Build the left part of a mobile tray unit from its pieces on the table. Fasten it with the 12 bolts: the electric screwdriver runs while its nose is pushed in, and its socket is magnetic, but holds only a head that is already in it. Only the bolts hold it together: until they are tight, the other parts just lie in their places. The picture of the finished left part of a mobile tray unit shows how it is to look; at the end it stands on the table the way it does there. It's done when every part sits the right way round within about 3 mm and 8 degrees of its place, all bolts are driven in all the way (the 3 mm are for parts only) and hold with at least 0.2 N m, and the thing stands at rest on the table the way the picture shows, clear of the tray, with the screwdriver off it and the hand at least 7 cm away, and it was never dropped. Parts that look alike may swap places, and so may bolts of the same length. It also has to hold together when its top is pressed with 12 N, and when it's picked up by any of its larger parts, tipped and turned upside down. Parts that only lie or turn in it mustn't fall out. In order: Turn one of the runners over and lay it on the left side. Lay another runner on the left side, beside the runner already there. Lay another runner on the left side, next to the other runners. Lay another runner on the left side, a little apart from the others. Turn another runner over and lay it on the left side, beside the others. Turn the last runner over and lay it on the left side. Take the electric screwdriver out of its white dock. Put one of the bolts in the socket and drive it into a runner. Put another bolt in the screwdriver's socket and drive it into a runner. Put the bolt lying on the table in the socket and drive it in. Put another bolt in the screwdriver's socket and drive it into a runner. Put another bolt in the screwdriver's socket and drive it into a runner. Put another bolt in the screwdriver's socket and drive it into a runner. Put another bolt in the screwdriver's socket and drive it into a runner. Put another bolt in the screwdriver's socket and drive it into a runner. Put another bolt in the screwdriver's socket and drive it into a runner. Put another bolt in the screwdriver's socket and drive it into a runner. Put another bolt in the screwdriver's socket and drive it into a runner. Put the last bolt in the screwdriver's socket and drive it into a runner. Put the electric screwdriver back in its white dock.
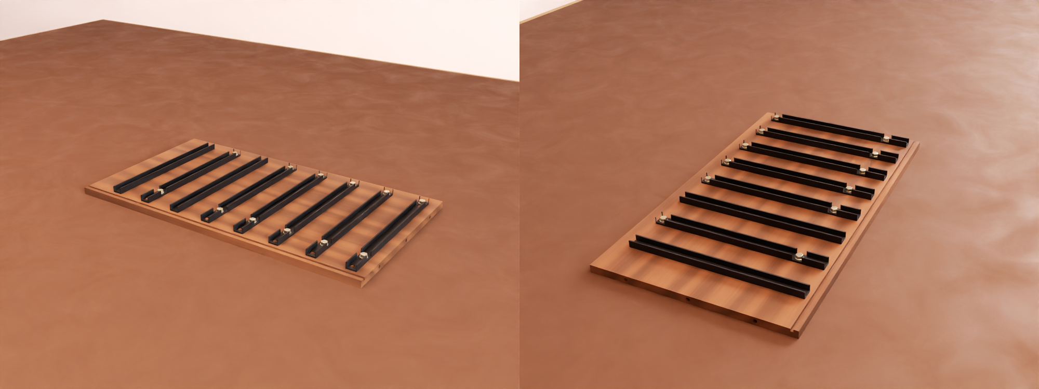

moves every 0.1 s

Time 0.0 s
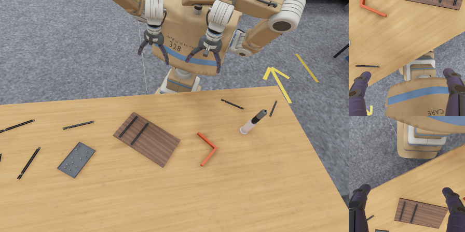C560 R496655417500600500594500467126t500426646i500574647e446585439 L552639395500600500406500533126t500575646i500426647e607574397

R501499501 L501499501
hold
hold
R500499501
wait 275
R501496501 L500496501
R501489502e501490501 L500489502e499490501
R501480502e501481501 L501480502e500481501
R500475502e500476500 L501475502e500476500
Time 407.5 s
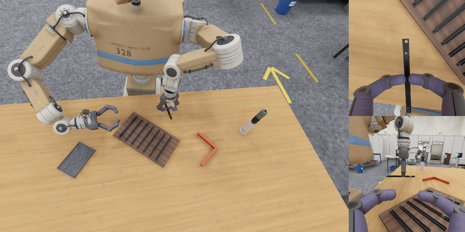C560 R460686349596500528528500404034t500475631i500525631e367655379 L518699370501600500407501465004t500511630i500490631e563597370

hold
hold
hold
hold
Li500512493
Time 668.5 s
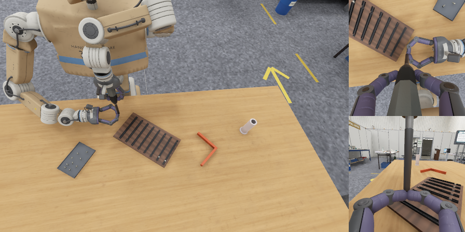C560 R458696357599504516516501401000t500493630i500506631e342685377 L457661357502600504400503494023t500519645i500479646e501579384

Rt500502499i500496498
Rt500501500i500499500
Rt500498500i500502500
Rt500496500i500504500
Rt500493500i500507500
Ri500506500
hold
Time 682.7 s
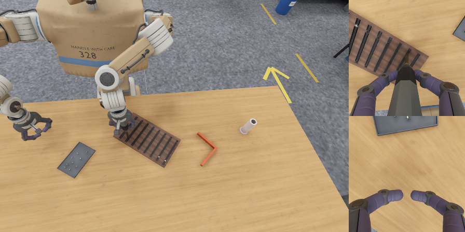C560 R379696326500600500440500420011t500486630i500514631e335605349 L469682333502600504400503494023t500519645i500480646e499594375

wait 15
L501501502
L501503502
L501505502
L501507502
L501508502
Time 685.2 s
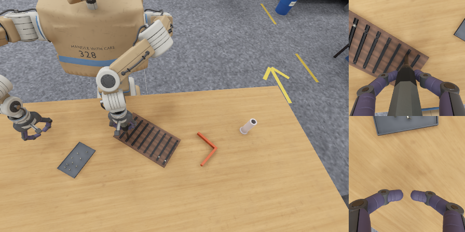C560 R379696327500600500440500420011t500486630i500514631e335605348 L469684333502600504400502494023t500518645i500479646e499596374

hold
L502513503
L502514503
hold
hold
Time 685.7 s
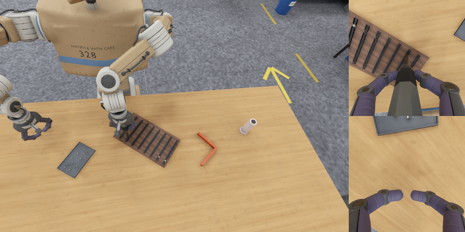C560 R379696327500600500440500420011t500486630i500514631e336606348 L469685333502600504400502494023t500518645i500479646e499596374

L502514502
hold
L502514503
hold
L502514503
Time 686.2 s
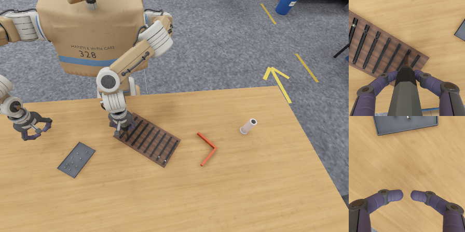C560 R379696327500600500440500420011t500486630i500514631e336606348 L469685333502600504400502494023t500519645i500479646e499596374

hold
L502515503
hold
hold
L502514502
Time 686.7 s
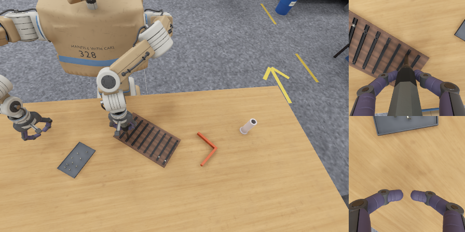C560 R379696327500600500440500420011t500486630i500514631e336606348 L469685333502600504400502494023t500519645i500479646e499596374

hold
L501514503
L501515503
hold
hold
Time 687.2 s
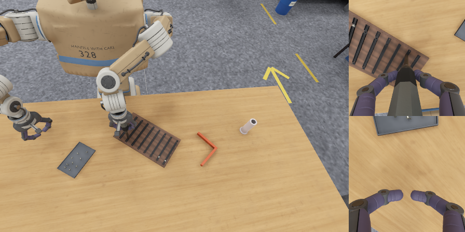C560 R379696327500600500440500420011t500486630i500514631e336606348 L469685333502600504400502494023t500519645i500479646e499596374

hold
hold
hold
hold
hold
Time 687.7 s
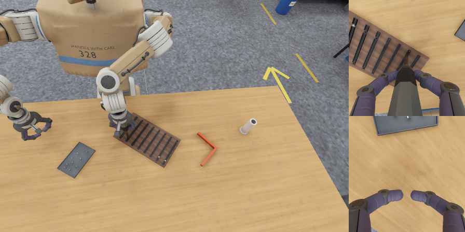C560 R379696327500600500440500420011t500486630i500514631e336606348 L469685333502600504400502494023t500519645i500479646e499596374

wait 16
L502513502
L502509502
L502505501
L502500501
L505498502500501503500
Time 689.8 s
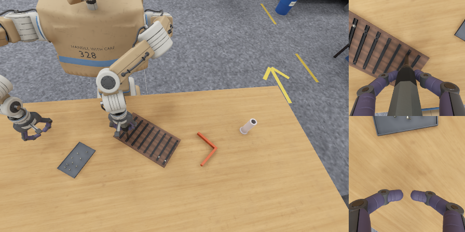C560 R379696326500600500440500420011t500486630i500514631e335606348 L469685333502600505400502494023t500519645i500479646e499596374

L511498503499501508500
L516501503498500512500
L518502503498500514500
L517503503499500514500
R500499501 L517503502499500514500
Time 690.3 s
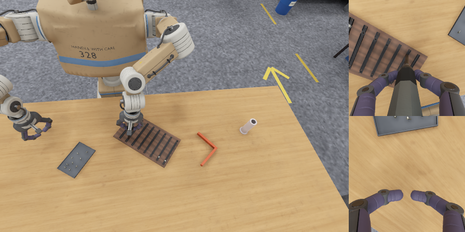C560 R379696326500600500440500420011t500486630i500514631e335605349 L475684334483598502402483495023t500519645i500479646e520596376

L517504502499500514500
L516504502499501514500
L515503502498501512500
L513499502498500511500
L511492502499500508500
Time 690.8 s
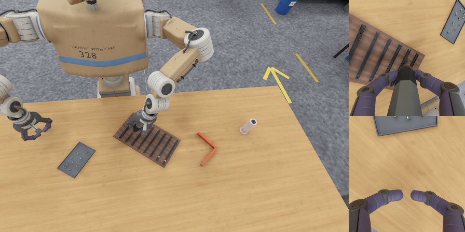C560 R379696326500600500440500420011t500486630i500514631e335605349 L483685334461592499408461496023t500519645i500479646e539602381

L507482502
L503476502
L500476501
L499482500
hold
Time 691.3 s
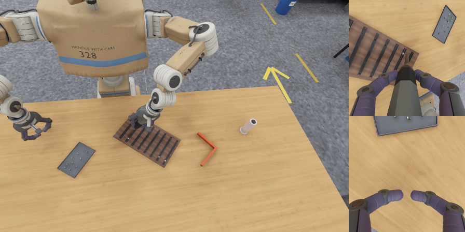C560 R379696326500600500440500420011t500486630i500514631e335605349 L484676334458591498409458497023t500519645i500479646e541598385

L500497501
hold
hold
hold
hold
hold
hold
hold
hold
hold
hold
hold
hold
hold
hold
hold
hold
hold
hold
Li500535483
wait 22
Rt500503500i500498500
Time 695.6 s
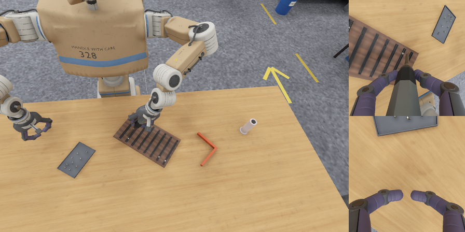C560 R379696326500600500440500420011t500486630i500514631e335605349 L484676334459591499409458497023t500519645i500479646e541598385

R502499500500506500500t500502500i500497499
R504499499500514500500t500503498i500494497e506499497
R507500499500524500500t500503498i500494497
R510501499500532500500
R512502498500538499500t500499501i500502502
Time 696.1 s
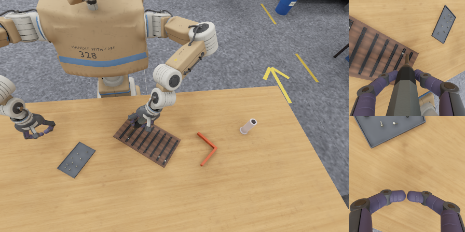C560 R382697326500600500418500443000t500490628i500507628e337606347 L484676334459591499409458497023t500519645i500479646e541598385

R512503497501541499500t500498502
R513503496501544499500
R513502497501543500500i500502501
R513501497501542500500e512503494
R513501496501543500500e514497495
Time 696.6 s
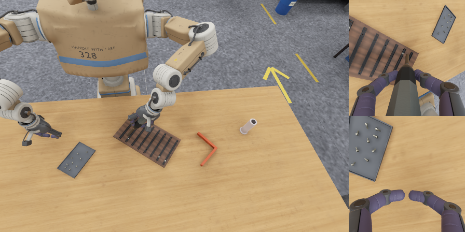C560 R388699324502600501401502516006t500488630i500511630e343609344 L484676334459591499409459497023t500519645i500479646e541598385

R513502496501543500500
R512501496501542500500
R513502496501543500500
R512503496502543500500
R513503496502543500500e513503495
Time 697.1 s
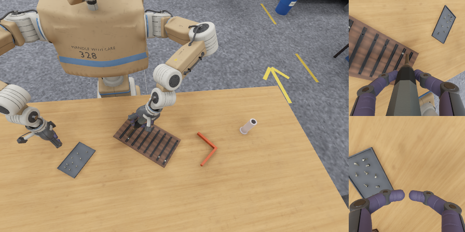C560 R395701322503600502441500581006t500488630i500511630e349612342 L484676334459591499409458497023t500519645i500479646e541598385

R512503497502542500500e514498496
R512502497502542500500
R512502497502543500500
R512502497502543501500e512506496
R511501496502544501500e514502497
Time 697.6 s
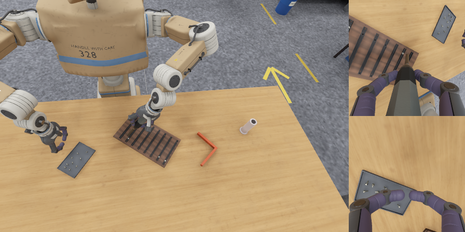C560 R401702320504600503506496600006t500488630i500511630e354613340 L484676334459591499409458497023t500519645i500479646e541597384

R512501497503543500500
R511502497503542500500
R512502497503543501500e514504497
R513501496503543501500
R514501496503543501500
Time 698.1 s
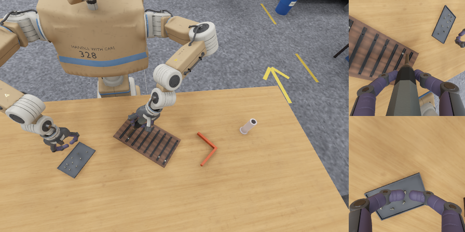C560 R409704317506600505580492560006t500488630i500511630e361615339 L484676334459591499409458497023t500519645i500479646e541597385

R513502497503542501500e514506498
R512502498504542501500e514501499 Le498500498
R511500498504543501500
R511500497503543501500e513504499
R511504497504543501500
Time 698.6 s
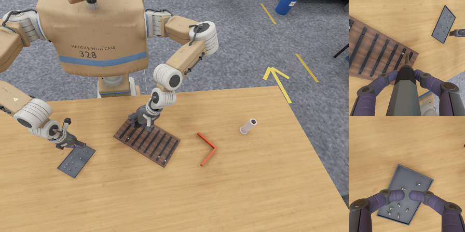C560 R416706315508600506599493486006t500488630i500511630e367618339 L484676334458591499409458497023t500519645i500479646e541597384

R512501496504542501500e515507499
R512502497504543501500e516504500
R511503497504540501500 Le498502499
R510505498503535501500e513508500
R507510500503526501500
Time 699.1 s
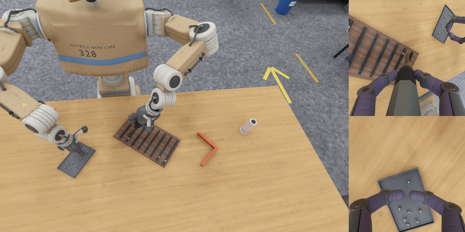C560 R422708313510599507564499424006t500488630i500511630e373622339 L484676334458591499409458497023t500519645i500479646e541598384

R504511499501515500500
R500517500500507500500
R499517500
R499511501
R499504501
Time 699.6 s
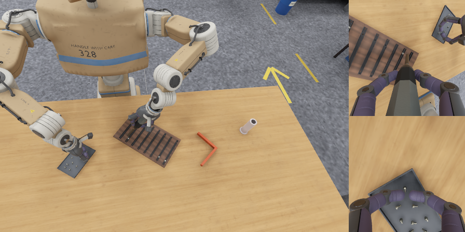C560 R423716312510599507553500415006t500488630i500511630e376627339 L484676334458591499409458497023t500519645i500479646e541597384

Li500535482
hold
hold
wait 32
R499500502
R498502503
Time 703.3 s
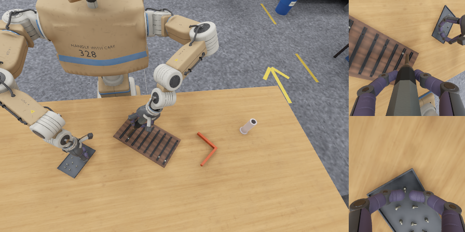C560 R423716312510599507553500415006t500488630i500511630e376627339 L484676334458591499409458497023t500519645i500479646e541597384

R498502503
R499502503
R500501502
R500501501
R499501501
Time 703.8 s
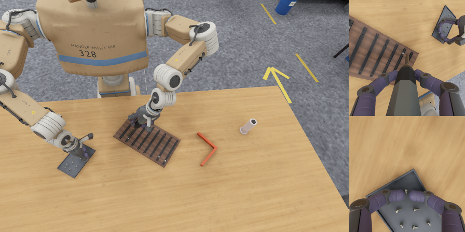C560 R423718313510599507553500415006t500488630i500511630e375628339 L484676334458591499409458497023t500519645i500479646e541597384

R499501502
R499501502
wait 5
Rt500500501
hold
hold
hold
hold
Rt500499501
hold
hold
hold
Rt500500501i500499500 Lt500478491
Rt500504500i500495500
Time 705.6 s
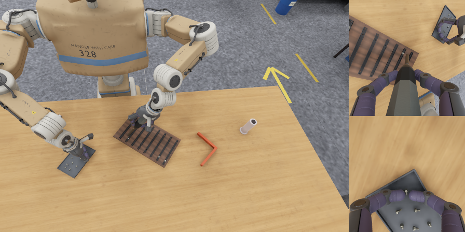C560 R423719313510599507553500415005t500489630i500510630e375628339 L484676334458591499409458497023t500519645i500479646e541597384

hold
Rt500504500i500495500
Rt500503500
Rt500500499i500498498
Rt500502498i500495497
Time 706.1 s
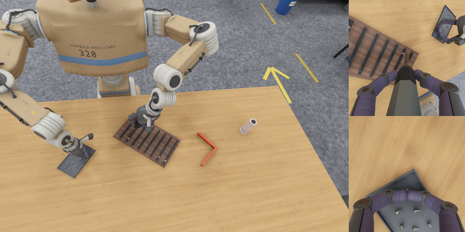C560 R423719313510599507553500415000t500493630i500506630e375628339 L484676334458591499409458497023t500519645i500479646e541597384

Ri500494496
hold
R500496502i500495497
R500493502
R500490502
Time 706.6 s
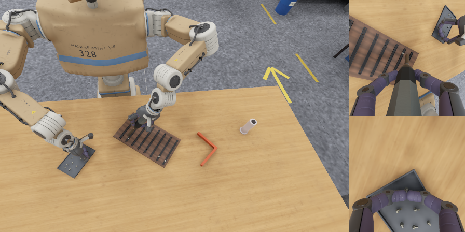C560 R423717313510599506553500415000t500492629i500506630e375628339 L484676334458591499409458497023t500519645i500479646e541597384

R500489501t500503498
R499492501
R499496502
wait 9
Lt500478490
hold
hold
hold
hold
hold
hold
hold
hold
R500495502 L497496504500500499500
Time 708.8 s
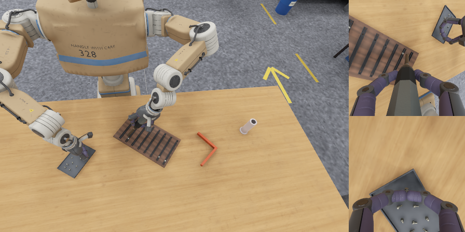C560 R423715313510599507553500415000t500492629i500506630e375626339 L484676334458591499409458497023t500519645i500479646e541597384

R500485503500501498500 L489492510501499496500
R503479507501503493500 L480488518501498492500
R509479515501508482500 L471484525501497488500
R515482521502513473500 L466481528502496485500
R518483525502515467500 L463480529502496483500
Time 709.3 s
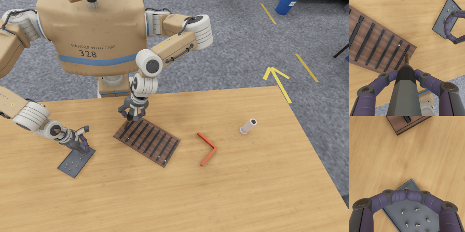C560 R427707318533594506543491410000t500493629i500506630e358628339 L474670343473596500404473492023t500519645i500479646e531589383

R520486527503515464500e435536523 L464480529502496484500
R521490529504515463500 L467481529502496485500
R523493530505514463500 L472483526502497487500
R524497529507513463500 L479488519502498490500
R526499529508511462500 L487491512501498493500
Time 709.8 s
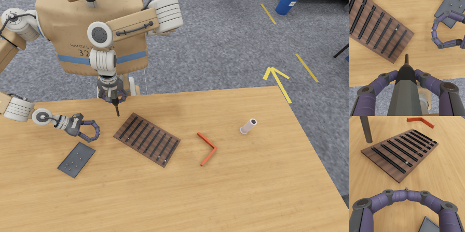C560 R439702333582557499509485402000t500493629i500506630e331649353 L457662355498600503401499485023t500519645i500479646e505579383

R525500528508510462500e492552537 L495495506501499497500
R523500528507509464500
R520500526505507471500
R518499523504505480500
R518497522503504488500
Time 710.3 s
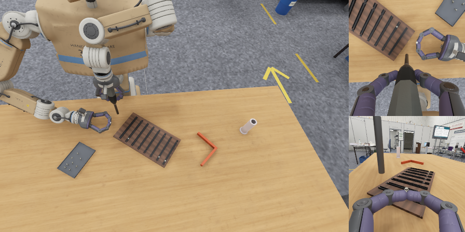C560 R450700346599508492492499400000t500493629i500506630e331672369 L456661356501600504401502484023t500519645i500479646e501578384

R518495521501502494500
R516495519
R513496515500500499500
R507498509
R503499504
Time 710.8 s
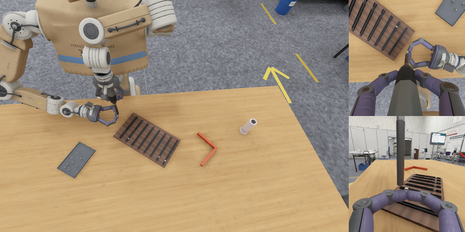C560 R457699354599503490490501401000t500493629i500506630e335677372 L456661356501600504401502484023t500519645i500479646e501578384

hold
hold
hold
hold
hold
hold
Ri500495497
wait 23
Rt500502499
R501497503501502501500
R501495507502504502500
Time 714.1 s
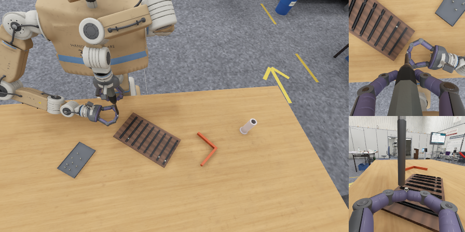C560 R457699355599503489489502401000t500493629i500506630e335677373 L456661356501600504401502484023t500519645i500479646e501578384

R501494508502505502500
hold
R501497503501501500500
hold
R501499501
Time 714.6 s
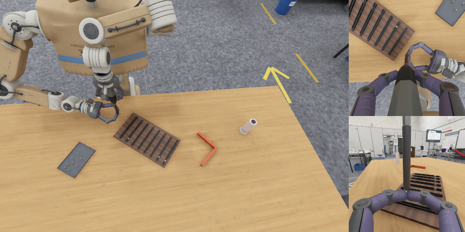C560 R457697356599505485485504401000t500493629i500506630e334678374 L456661356501600504401502484023t500519645i500479646e501578384

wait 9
R501498502
hold
R501497502
hold
R501497501
